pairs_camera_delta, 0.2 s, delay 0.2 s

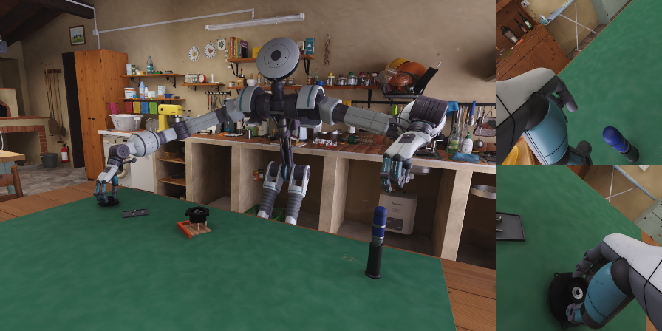R -724 166 1489, -3 98 21, -32 19 -93, 42, tips 21 26 153, 34 89 155, 9 88 154. L 427 65 840, -3 98 21, 75 -11 65, 36, tips 22 -19 142, 23 -97 143, 9 -54 93. Base. Camera 531, 2 -98 -21

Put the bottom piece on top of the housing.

R: position x=+27 y=-6 z=-23 rotation rx=+0.1 ry=-0.7 rz=-0.2 grip=-15 thumb thumb_x=+1 thumb_y=+19 thumb_z=-4 index index_x=-1 index_y=-10 index_z=-2 middle middle_x=+0 middle_y=-9 middle_z=-3 | L: position x=+0 y=+0 z=+0 grip=-1 thumb thumb_x=+0 thumb_y=+0 thumb_z=+0 index index_x=+0 index_y=+0 index_z=+0 middle middle_x=+0 middle_y=+0 middle_z=-1 | base forward=+0 left=+0 turn_left=+0.0
